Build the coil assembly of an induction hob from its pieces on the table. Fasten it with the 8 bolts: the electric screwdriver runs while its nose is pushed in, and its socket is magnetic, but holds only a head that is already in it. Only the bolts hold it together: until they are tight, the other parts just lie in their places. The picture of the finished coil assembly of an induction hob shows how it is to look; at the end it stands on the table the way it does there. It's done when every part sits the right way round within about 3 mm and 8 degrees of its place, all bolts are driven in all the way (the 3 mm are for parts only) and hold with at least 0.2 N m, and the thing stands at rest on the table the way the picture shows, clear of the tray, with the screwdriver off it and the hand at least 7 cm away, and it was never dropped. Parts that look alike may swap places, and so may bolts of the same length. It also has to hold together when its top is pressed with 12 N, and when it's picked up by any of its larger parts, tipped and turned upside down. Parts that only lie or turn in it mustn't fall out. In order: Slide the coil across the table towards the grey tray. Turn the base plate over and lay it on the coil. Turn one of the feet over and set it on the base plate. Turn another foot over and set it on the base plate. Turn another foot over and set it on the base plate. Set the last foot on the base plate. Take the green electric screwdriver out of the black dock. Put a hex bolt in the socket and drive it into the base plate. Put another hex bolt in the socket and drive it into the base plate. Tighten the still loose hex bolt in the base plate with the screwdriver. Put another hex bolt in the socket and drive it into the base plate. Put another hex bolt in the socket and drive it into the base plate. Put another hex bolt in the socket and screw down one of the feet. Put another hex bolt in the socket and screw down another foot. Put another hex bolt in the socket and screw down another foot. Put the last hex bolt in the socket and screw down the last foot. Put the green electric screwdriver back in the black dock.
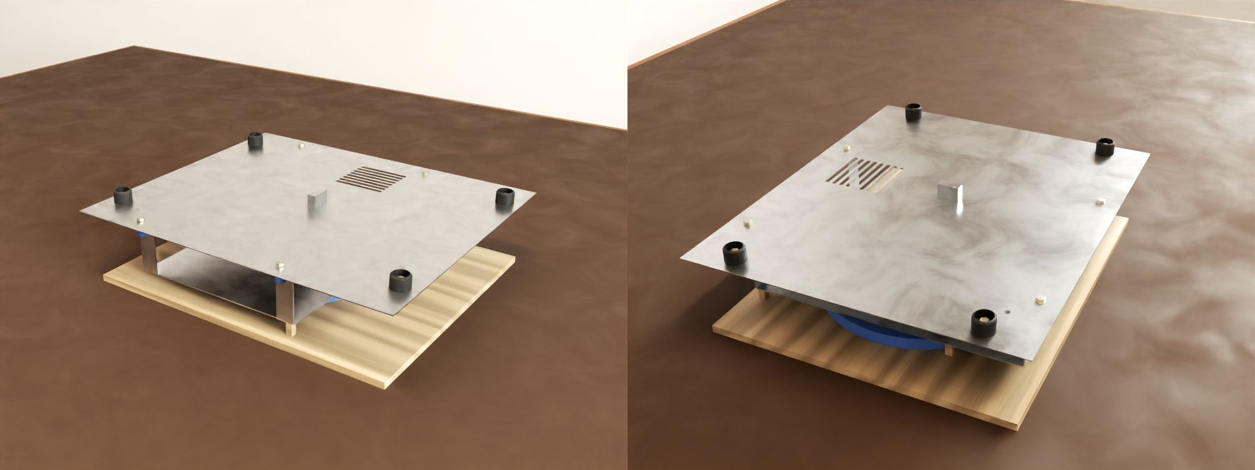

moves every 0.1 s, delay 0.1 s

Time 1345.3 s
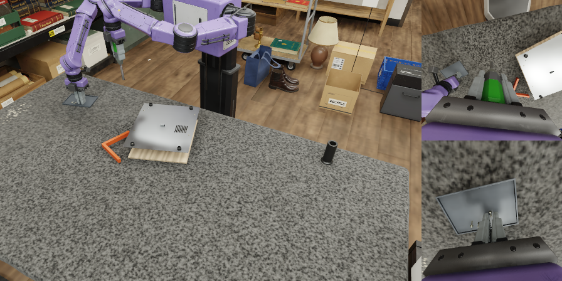C541 R345731582499600497598500481004e369624645 L404666576501600501569500427033e480629545

hold
hold
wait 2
R500496500
R501490499
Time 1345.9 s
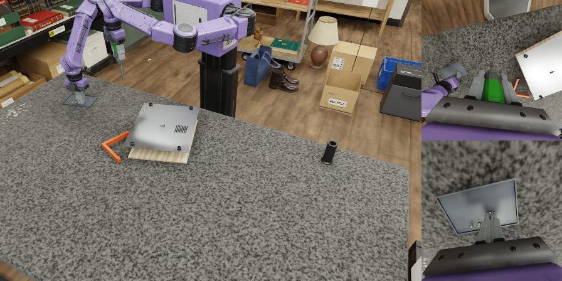C541 R345731582499600496598500481002e369624646 L404666576501600501569500427033e480629545

R501478499
R502468500
R507459502502505495500e499482515
R515456503503512488500
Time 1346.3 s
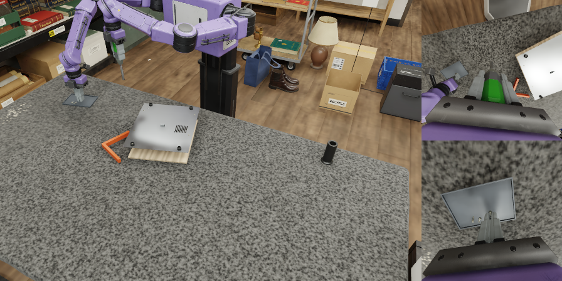C541 R345725582499600496598500481002e369621648 L404666576501600501569500427033e480629545

R523463504504519480500
R529475504505524475500
R533485504505527471500
R534488503506528470500
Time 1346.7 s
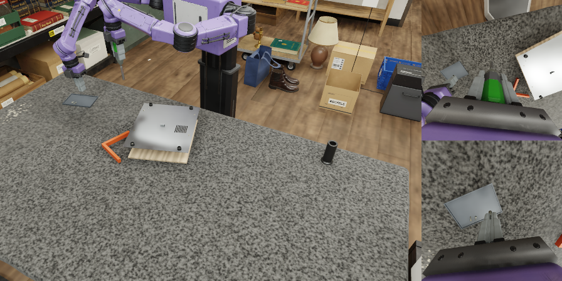C541 R352712583517599498591484462002e369617652 L404666577501600501569500427033e480629545

R534490503506528470500
R533491502507528470500
R532492502508528471500e498515507
R532494501509527470500
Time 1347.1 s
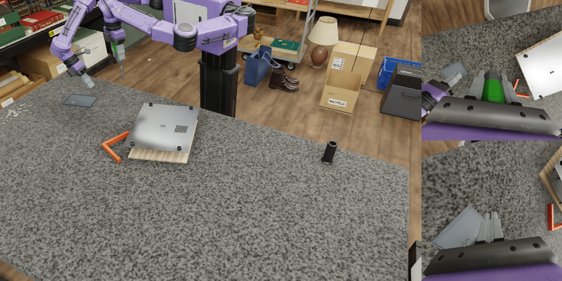C541 R363708584549587493563460434002e368619653 L404666576501600501569500427033e480629545

R531494500509527470500
R531494500509526470500
R530495500510526470500
R530495500511525469500
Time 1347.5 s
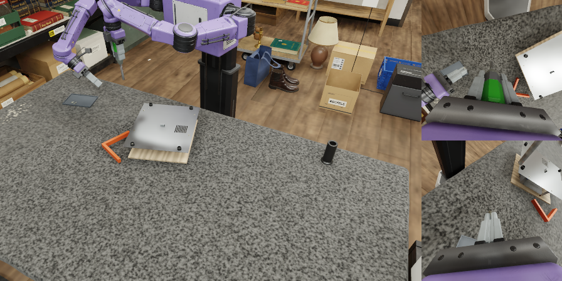C541 R374706584572567481522453415002e368624656 L404666576501600501569500427033e480629545

R528495500511525469500
R527495500512524469500
R526495500512523469500
R525494500512522468500
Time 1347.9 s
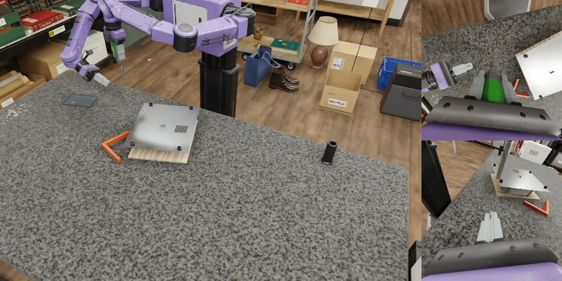C541 R383705584583544467484462409002e367629661 L404666576501600501569500427033e480629545

R527494497511521470500
R529495494510519472500
R531496488507514481500
R530497485504508489500
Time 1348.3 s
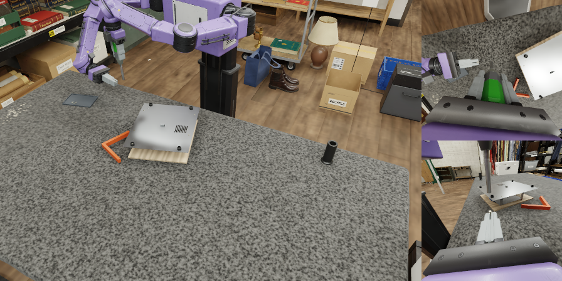C541 R393703582583516446447491416002e368633666 L404666577501600501569500427033e480629545

R524498485
R518499488
R512500492
R509500494
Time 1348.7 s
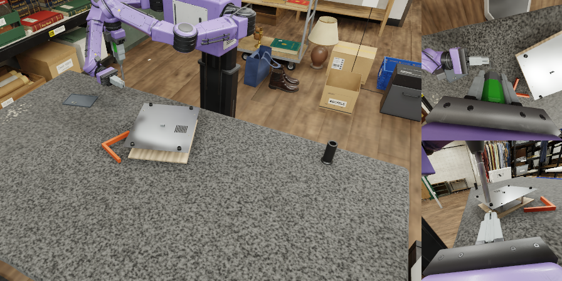C541 R402702577580510441441499419002e368634665 L404666576501600501569500427033e480629545

hold
R503500498
hold
hold
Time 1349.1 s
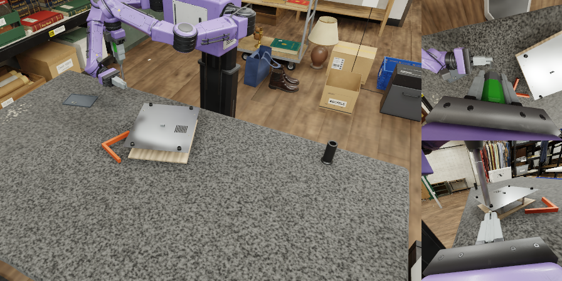C541 R404702576580510441441499419002e368634664 L404666577501600501569500427033e480629545

hold
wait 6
R500500500500500500509
hold
hold
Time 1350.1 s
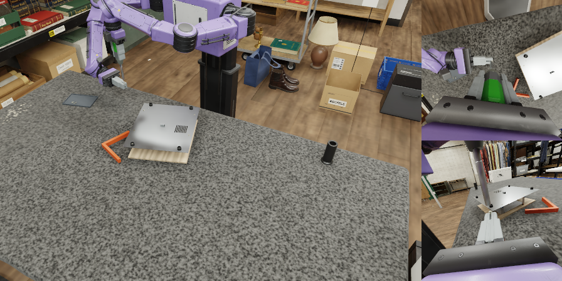C541 R404702576580510441441499419002e368634664 L404666576501600501569500427033e480629545

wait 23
L500501500
L499503500
L499505500
L500504500
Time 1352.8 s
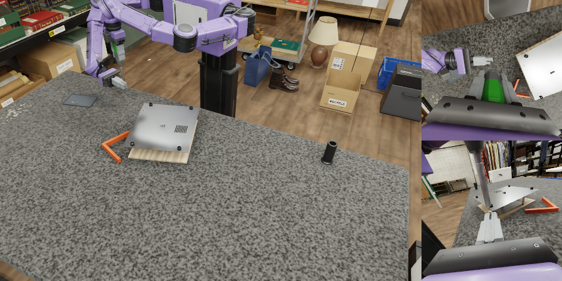C541 R404702576580510441441499419002e368635664 L404667576501600501569500427033e480629545

L501503500
R501499500 L501502500
L501502500
L500502500
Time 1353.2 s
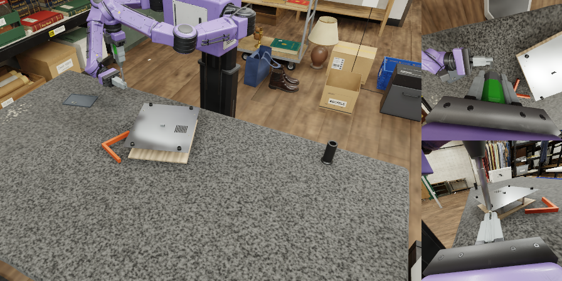C541 R405702576580510441441499419002e368635664 L404669576501600501569500427033e480630545

L500503500
L500503501
L501503501
L501502501
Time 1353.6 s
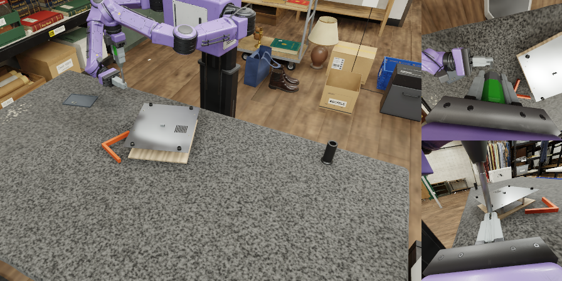C541 R405702576580510441441499419002e368634664 L404670576501600501569500428033e480631545

L501502500
L501503500
R500498500500500500509
L500503500e499506502
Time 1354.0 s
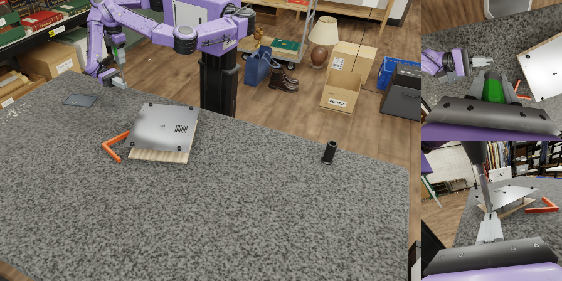C541 R405703576580511441441499419003e368634664 L404671577501600501569500427033e480631545

Re501503503 L500503500
L500504500
L500504499
L500504498
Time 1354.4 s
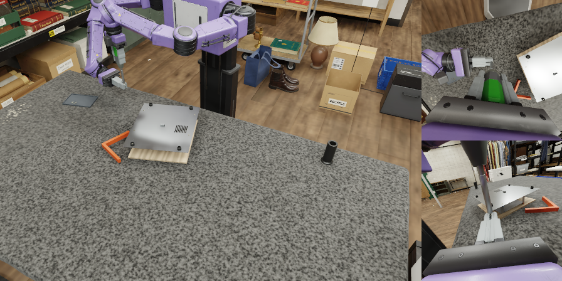C541 R404703576580511441441499419003e368635664 L404671577501600501569500427033e480632545

L501503498
L502503498500500500500
hold
L502502500
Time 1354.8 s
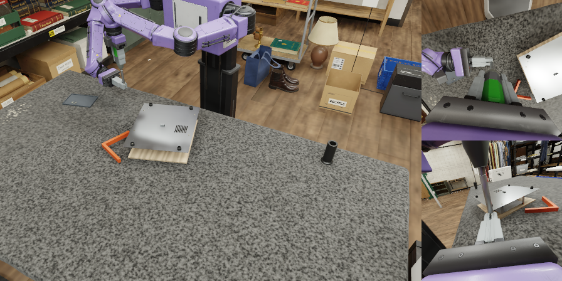C541 R405703576580511441441499419003e368635665 L404672576501600502569501427033e480633545

hold
R501499500 L501502502
L500502502
R501499500
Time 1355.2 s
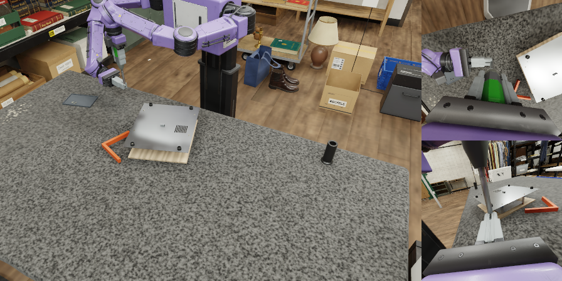C541 R404702576580511441441499419003e368635665 L404672576501600501569500427033e480633545

L500500501
L500498500
hold
hold
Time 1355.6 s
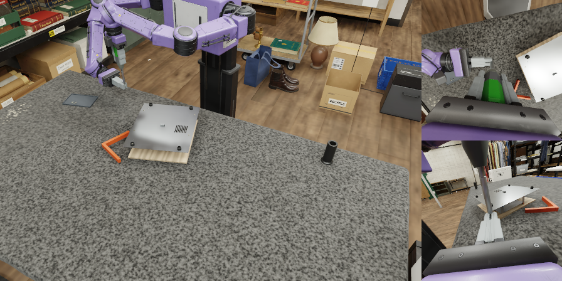C541 R404702576580511441441499419003e368635665 L404671576502600501569500427033e480632545

hold
hold
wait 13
R500498500500500500514
R501499500500500500509
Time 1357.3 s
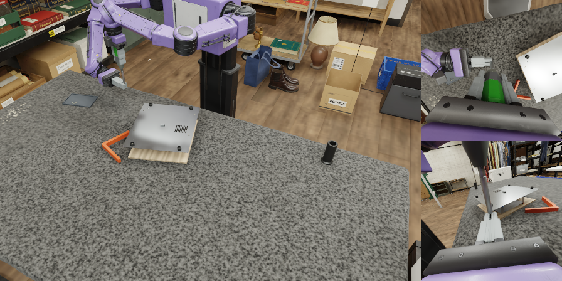C541 R404702576580511441441499419003e368635665 L404671576502600501569500427033e480632545

hold
L501498500
hold
hold
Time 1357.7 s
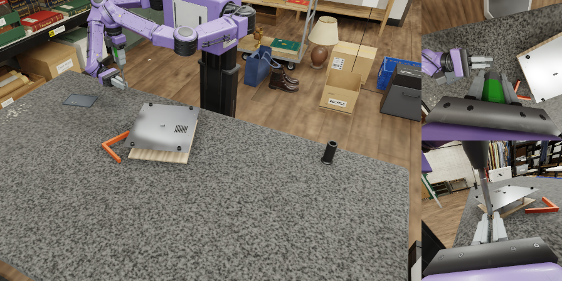C541 R405702576580510441441499419012e368635665 L404672576501600502569500427033e480632545

R500500500
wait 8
L500497500
R500500501 L500495500
R497500503 L500491500
R493500506 L502488498
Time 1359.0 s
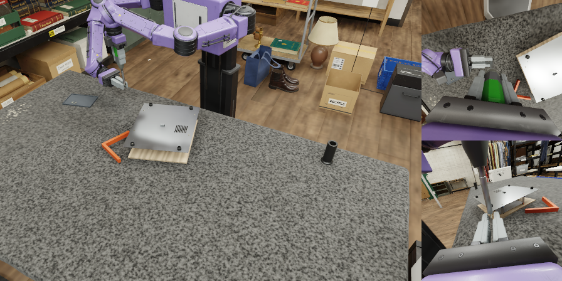C541 R405702576580510441441499419012e368635665 L404671576501600502569500427033e480632545

R487500510 L510487493
R482500513 L520490486e516497480
R479500516e501500509 L533494477
R478500516500499501505 L543498470
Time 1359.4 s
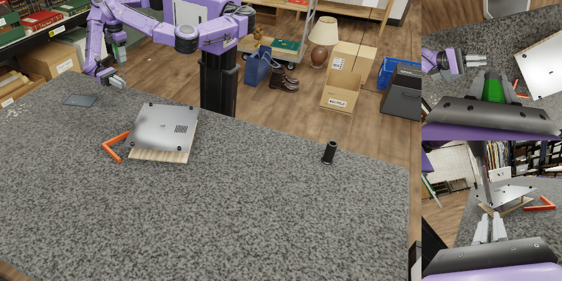C541 R400702579580510441441499419012e368635667 L407667574501600501569500427033e482630541

R477501512500496507500 L550503466e544506460
R475500505499491514497 L552505466
R471501500499486523500 L548507469e545509469
R466503498499482528500 L541507473
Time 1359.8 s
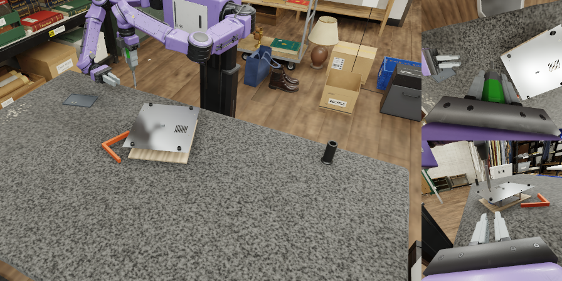C541 R392703583582516444444495417017e368633668 L422668563500600501569501427033e496632528

R460504498499481532500 L531507480
R456502497499480533500 L521504486
R455504497500480534500 L513505492
R454504496501480535500 L508504495e507506498
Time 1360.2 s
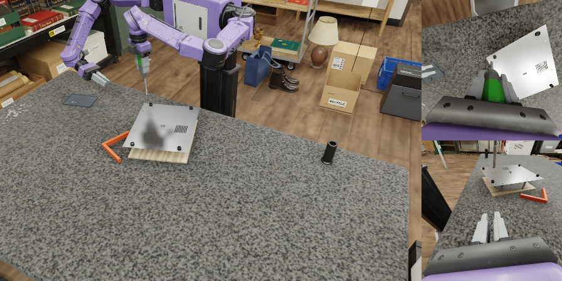C541 R379704583581545462469478408014e367628662 L434670555501600502569501427033e508634521

R453506496501480535500 L504505497
R452506495501480535500 L502505499
R451509495502480535500 L501505500
R451511495503481536500 L501504501
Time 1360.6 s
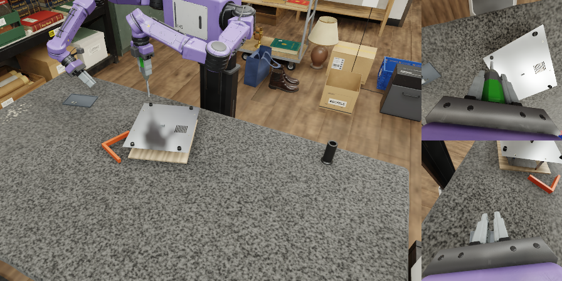C541 R363705582563575481502473404014e368621653 L436672554501600502569500427033e510636520

R450513495503482536500 L501503501
R450515495503482536500 L501504500
R452517496503483534500
R457519496503485531500 L500501500
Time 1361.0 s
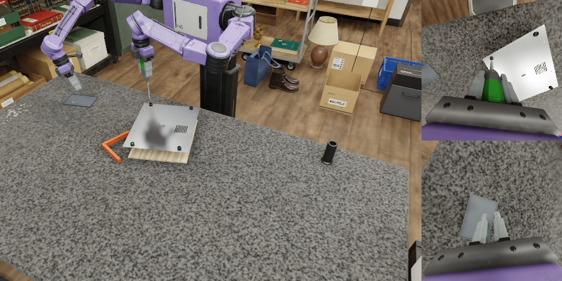C541 R345710580529596494533485407014e370616644 L436674554501600502569500427033e511637520

R470522496502489522500e504505485
R484524497501494513500
R495522499
R499517500
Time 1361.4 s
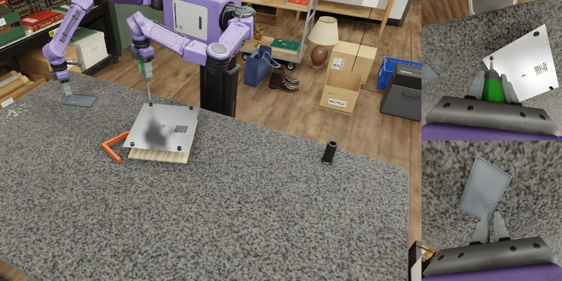C541 R333717579501600500549499413014e371617638 L436675554501600502569500427033e511638520

R500511501
R501508501
R501505500
hold
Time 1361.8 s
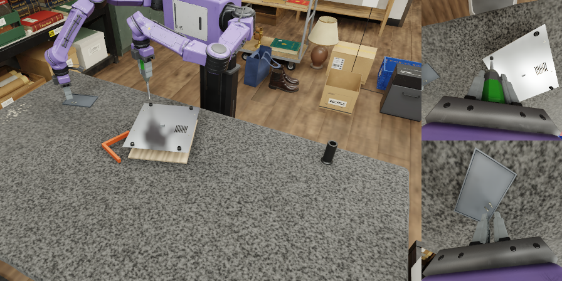C541 R333722579499600500549500413014e371620637 L436674554501600502569500427033e511638520

hold
hold
hold
hold
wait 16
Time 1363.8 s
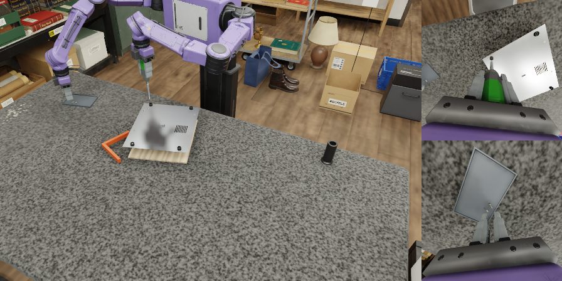C541 R333723579499600500549500413014e371620637 L436674554501600502569500427033e511638520

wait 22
L501500501
L501503501
L501505501
L501506501
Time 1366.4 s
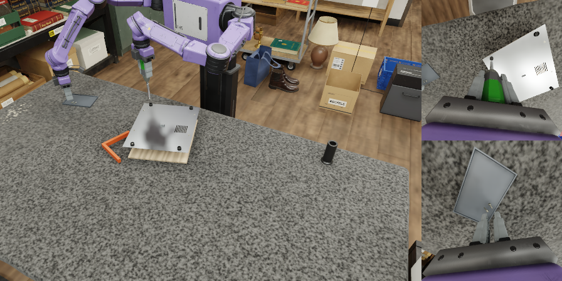C541 R333723579499600500549500413014e371620637 L436675554501600502569500427033e511638520

L501506501
L501506501
L501506501
L500506501
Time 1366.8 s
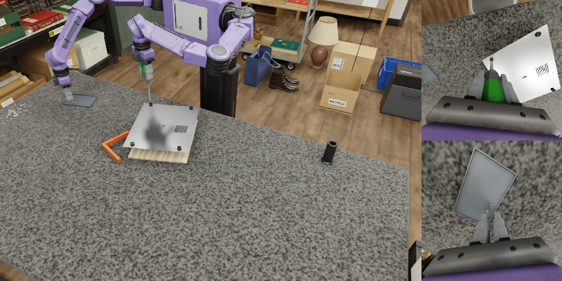C541 R333723579499600500549500413014e371620637 L436677554501600502569500427033e511639520

L500506502
L500506502
L500506502e500507502
L500505501
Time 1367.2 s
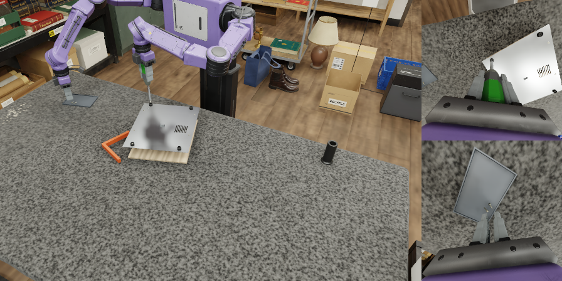C541 R333723579499600500549500413014e371620637 L436680555501600502569500427033e511641521

L500504500
L501503500
L501502500
L501501500
